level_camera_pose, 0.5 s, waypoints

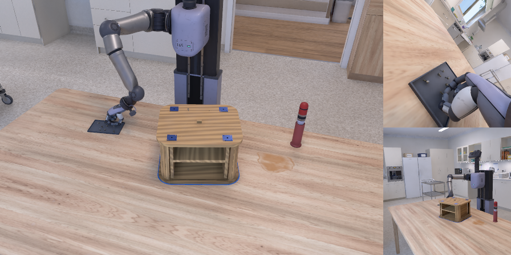R -351 907 1357, -11 99 0, -99 -11 2, 0, tips 15 34 89, 16 45 91, 5 38 53, -8 36 47. Base. Camera 912, 0 56 83, 100 -1 0
R412727589489599500401489502000t500500500i500500500m500500500r500500500 B500500500

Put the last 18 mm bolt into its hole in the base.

R412721590t500500501i500499499m500499503r500499503
